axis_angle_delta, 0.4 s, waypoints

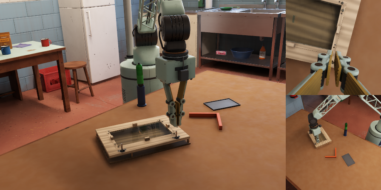R -140 -872 93, 0 2 -100, 99 15 0, 6. Base. Camera -535 -1809 574, 26 90 -35, 95 -30 -5

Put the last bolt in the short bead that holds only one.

position: -0.1 0.1 -0.6; rotation: -0.94 -0.18 -0.31 0.7; gripper: 0.0
